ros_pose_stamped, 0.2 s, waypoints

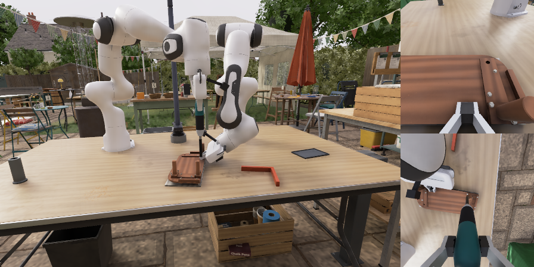R 556 64 287, 0 1 -100, 100 -6 0, 31. L 394 94 34, -21 -83 -52, -97 24 -1, 0. Camera 1301 -38 380, -96 13 -25, 14 99 -3
right_pose: {position: {x: 0.5563, y: 0.0643, z: 0.2875}, orientation: {x: -0.728, y: -0.685, z: -0.004, w: 0.004}}
right_gripper: {position: 0.0312}
left_pose: {position: {x: 0.3944, y: 0.0944, z: 0.0345}, orientation: {x: 0.536, y: -0.689, z: 0.302, w: 0.383}}
left_gripper: {position: 0.0000}

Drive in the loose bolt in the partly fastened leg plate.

right_pose: {position: {x: 0.5565, y: 0.0642, z: 0.2882}, orientation: {x: -0.728, y: -0.685, z: -0.004, w: 0.004}}
right_gripper: {position: 0.0216}
left_pose: {position: {x: 0.3927, y: 0.0945, z: 0.0285}, orientation: {x: 0.538, y: -0.690, z: 0.298, w: 0.382}}
left_gripper: {position: 0.0001}
